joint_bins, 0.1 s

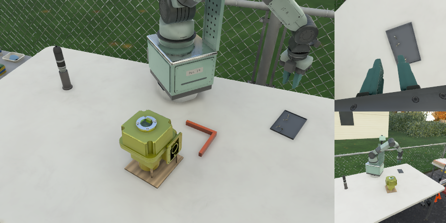R joints -88 48 47 106 -38 41 135, -284 363 186, -16 -6 -99, -30 95 -1, 29. Camera 514 995 810, -32 -69 -65, -91 42 0

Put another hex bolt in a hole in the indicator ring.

122 139 124 123 122 124 122 66
